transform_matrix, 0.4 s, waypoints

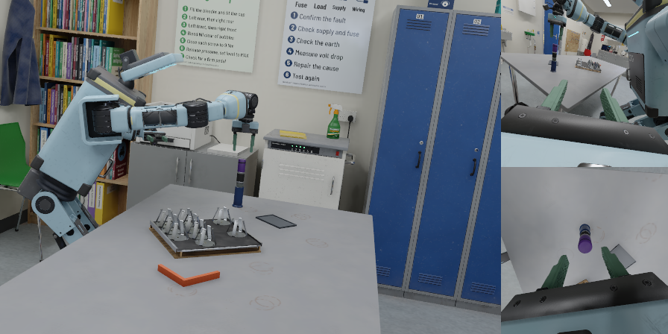R 631 -77 258, 1 0 -100, 99 -10 1, 62. L 286 402 191, 24 -97 0, -97 -24 0, 62. Base. Camera 198 -2370 649, 20 96 -20, 98 -18 11
right matrix: 0.104 0.995 0.008 0.631 0.995 -0.104 0.005 -0.077 0.006 0.008 -1.000 0.258; gripper: 0.062
left matrix: -0.003 -0.971 0.238 0.286 -0.002 -0.238 -0.971 0.402 1.000 -0.004 -0.001 0.191; gripper: 0.062
base: 0.000 0.000 0.000

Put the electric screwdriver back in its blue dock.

done
